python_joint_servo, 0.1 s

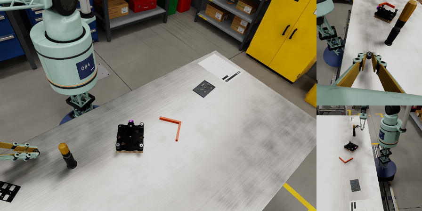R joints 86 69 108 -146 -48 3, 202 -484 62, 36 61 -70, 86 -52 0, 22. Torso joints 303. Base. Camera 876 -629 1011, -26 59 -76, 86 50 9
arm.servo_j([1.500, 1.196, 1.885, -2.555, -0.845, 0.052])
arm.gripper.move(0.022)
torso.move(0.303)
base.move(0.000, 0.000, 0.000)

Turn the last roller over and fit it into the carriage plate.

arm.servo_j([1.501, 1.190, 1.891, -2.552, -0.841, 0.047])
arm.gripper.move(0.010)
